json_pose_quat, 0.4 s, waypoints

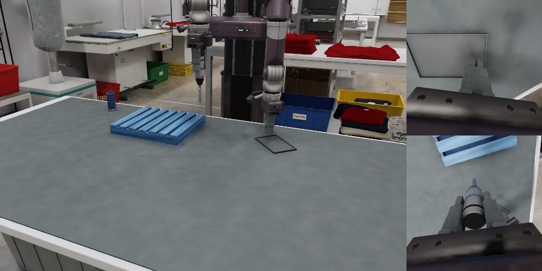R 473 7 285, -1 -1 -100, -100 9 1, 33. L 380 261 41, 2 0 -100, -85 -53 -1, 2. Base. Camera 1628 515 532, -85 -36 -38, -39 92 0
{"right": {"position": [0.473, 0.007, 0.285], "rotation": [0.007, 0.676, -0.737, 0.000], "gripper": 0.033}, "left": {"position": [0.380, 0.261, 0.041], "rotation": [0.004, -0.874, 0.486, -0.006], "gripper": 0.002}, "base": [0.000, 0.000, 0.000]}

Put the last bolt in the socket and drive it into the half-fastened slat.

{"right": {"position": [0.473, 0.007, 0.286], "rotation": [0.007, 0.676, -0.737, 0.001], "gripper": 0.000}, "left": {"position": [0.390, 0.238, 0.049], "rotation": [0.081, -0.776, 0.621, -0.072], "gripper": 0.000}}
